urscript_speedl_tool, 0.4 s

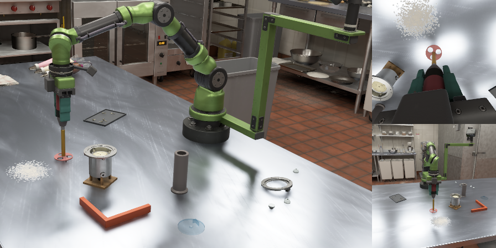R -334 509 1335, -1 100 0, -52 0 86, 35. Camera 657, 2 36 93, 100 -6 0

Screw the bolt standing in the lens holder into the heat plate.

speedl(in_tool([0.000, -0.001, -0.026, 0.00, 0.00, 0.00]), a=5)
rq_move(186)
